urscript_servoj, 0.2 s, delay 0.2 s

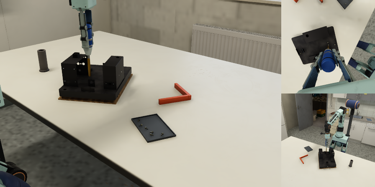R joints -21 16 -33 110 11 57 40, 457 -56 223, 0 0 -100, -84 -54 0, 36. Torso joints 312. Base. Camera -203 -953 514, 66 62 -42, 69 -73 0
servoj([-0.3698, 0.2822, -0.5824, 1.9130, 0.1862, 0.9991, 0.7003])
rq_move(189)
set_torso([0.312])
set_base([0.000, 0.000, 0.0000])

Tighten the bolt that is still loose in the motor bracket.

servoj([-0.3663, 0.2884, -0.5795, 1.9248, 0.1917, 0.9816, 0.6942])
rq_move(255)
